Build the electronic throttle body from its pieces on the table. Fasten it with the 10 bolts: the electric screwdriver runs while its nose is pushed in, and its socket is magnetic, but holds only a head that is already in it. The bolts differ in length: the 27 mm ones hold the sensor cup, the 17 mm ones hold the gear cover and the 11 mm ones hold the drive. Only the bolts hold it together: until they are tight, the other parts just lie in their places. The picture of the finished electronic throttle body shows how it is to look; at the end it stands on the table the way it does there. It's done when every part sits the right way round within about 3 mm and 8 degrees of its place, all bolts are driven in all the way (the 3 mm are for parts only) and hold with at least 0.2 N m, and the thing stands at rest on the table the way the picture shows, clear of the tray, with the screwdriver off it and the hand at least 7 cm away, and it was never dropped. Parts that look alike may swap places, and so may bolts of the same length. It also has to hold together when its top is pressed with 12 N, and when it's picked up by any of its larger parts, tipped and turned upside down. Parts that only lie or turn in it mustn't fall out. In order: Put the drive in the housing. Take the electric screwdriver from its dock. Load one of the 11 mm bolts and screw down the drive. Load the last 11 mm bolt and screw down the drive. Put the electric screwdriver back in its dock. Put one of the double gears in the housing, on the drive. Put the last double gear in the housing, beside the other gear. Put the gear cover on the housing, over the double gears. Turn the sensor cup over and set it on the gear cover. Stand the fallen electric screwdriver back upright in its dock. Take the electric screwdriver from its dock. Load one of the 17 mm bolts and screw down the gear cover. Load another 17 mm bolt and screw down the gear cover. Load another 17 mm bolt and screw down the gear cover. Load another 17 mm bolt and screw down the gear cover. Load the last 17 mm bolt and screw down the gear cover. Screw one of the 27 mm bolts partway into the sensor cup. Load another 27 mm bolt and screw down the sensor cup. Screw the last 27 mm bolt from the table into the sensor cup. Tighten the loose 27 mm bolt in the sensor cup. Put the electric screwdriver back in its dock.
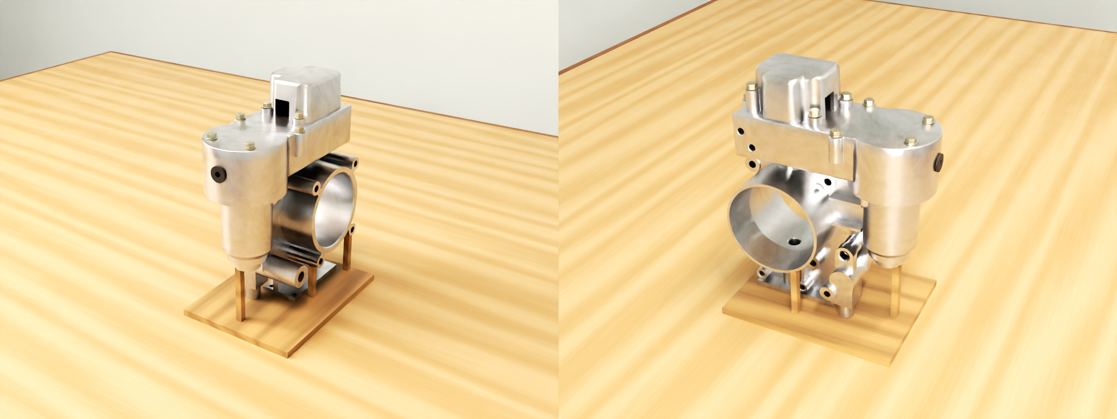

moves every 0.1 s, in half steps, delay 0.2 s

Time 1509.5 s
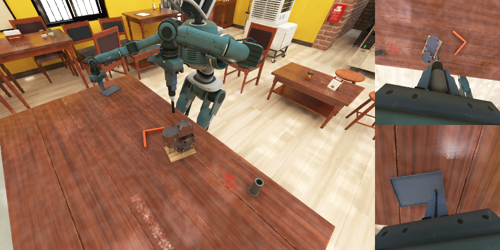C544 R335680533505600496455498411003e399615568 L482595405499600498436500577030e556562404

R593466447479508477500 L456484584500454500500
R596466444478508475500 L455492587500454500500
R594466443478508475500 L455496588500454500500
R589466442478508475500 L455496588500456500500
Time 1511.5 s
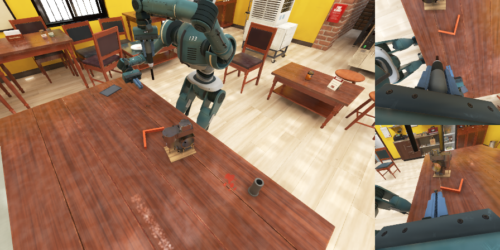C544 R431641475563535431428494431003e416638584 L450588465501600498402501479030e515537429

R567464459485502479500
R553470468489502483500
R537476476492502486500
R523484487
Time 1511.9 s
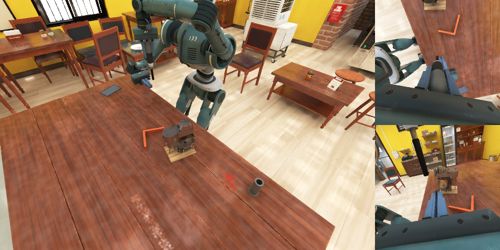C544 R447633466566516427426499433003e422646577 L450588465501600498402501479030e515537429

R513492494497500497500
hold
R500500500
R500500500
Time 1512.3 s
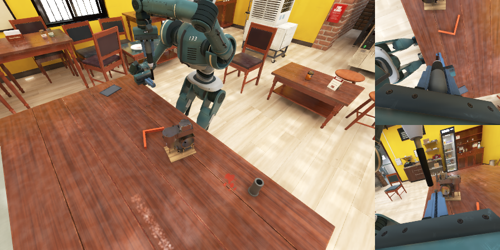C544 R451630463567510426426500433003e425648574 L450588465501600498402501479030e515537429

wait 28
R501498502
R501494504
R500490506
R500490508
R500492508
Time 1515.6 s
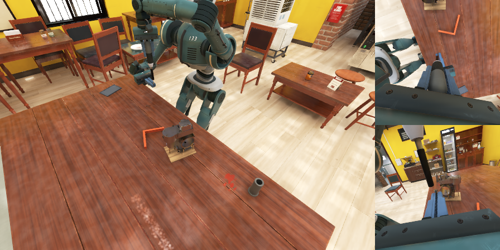C544 R451630463567510426426500433003e425648575 L450588465501600498402501479030e515537429

R502490508
R501490504
R501492502
R499494498
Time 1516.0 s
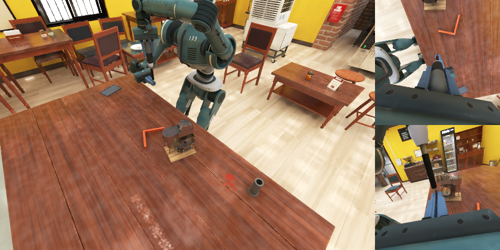C544 R452627465567510426426500433003e424647576 L450588465501600498402501479030e515537429

R501494498
R502496499
R503496503
R501496504
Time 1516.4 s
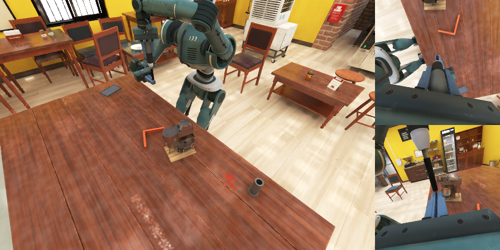C544 R452626465567510426426500433003e424647575 L450588465501600498402501479030e515537429

R497496503
R496496501
R495496497 L500502500500502500500
R499496496 L500502500500514500500
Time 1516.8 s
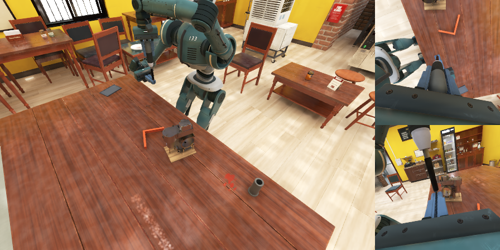C544 R452626465567510426426500433003e423647576 L450587465501600498402501479030e515537429

R503496495 L500502500500530500500
R504496499 L501502502500550500500
R502498501 L501502502502568499500
R501498502 L499502502502582499500
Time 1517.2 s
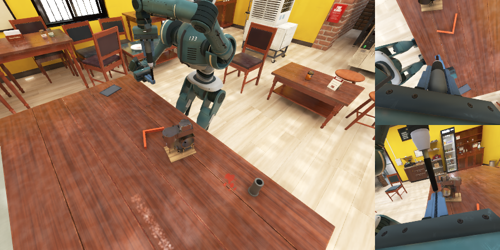C544 R451626465567510426426500433003e423647575 L450587465501600498401501489030e515537428

L498502501502590499500
L501502502500594500500
L501502502500594500500
L501502502500586500500
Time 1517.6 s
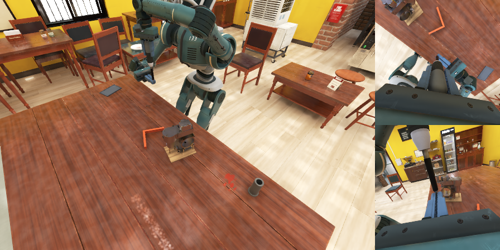C544 R452626465567510426426500433003e423647576 L450587466500600498411501545030e512542425

L501498502500576500500
L500498500502548499500
L500498500502518499500
hold
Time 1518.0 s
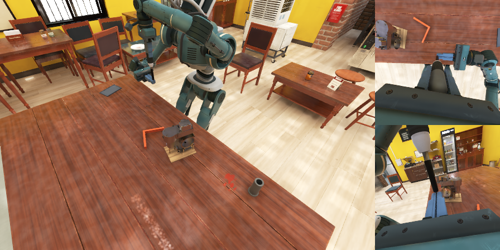C544 R452625465567510426426500433000e423647575 L450588466499600498455501589030e510547423

L501500502500500500500
hold
Re483484507 Le489522493
L500498500
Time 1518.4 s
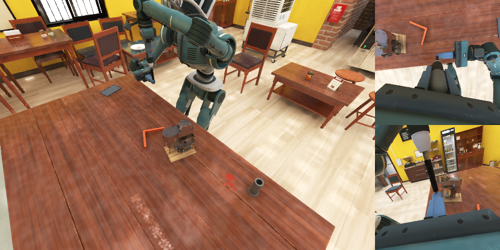C544 R452625465567510426426500433000e423647576 L450588466499600498462501593030e510548422

hold
hold
hold
hold
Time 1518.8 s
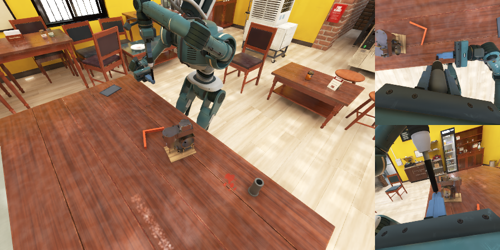C544 R451625465567510426426500433000e421645576 L450588466499600498462501593030e509551421

hold
hold
hold
hold
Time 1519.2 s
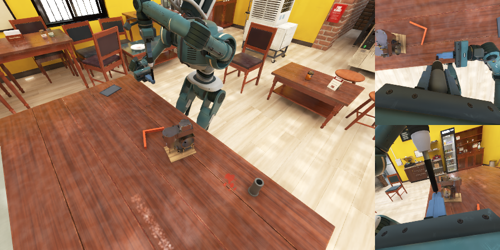C544 R452625465567510426426500433000e421645576 L450587466499600498462501593030e509551421

hold
hold
hold
hold
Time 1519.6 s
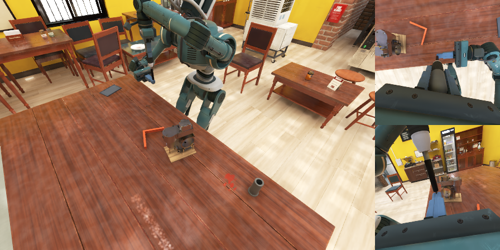C544 R452625465567510426426500433000e421645576 L450587466499600498462501593030e509551421

hold
hold
hold
hold
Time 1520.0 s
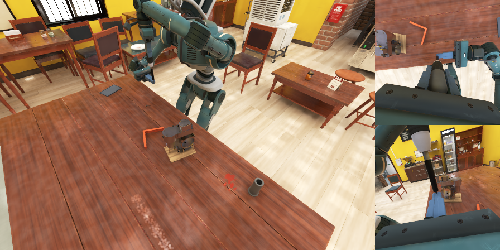C544 R452625465567510426426500433000e421645576 L450587466499600498462501593030e509551421

hold
hold
hold
hold
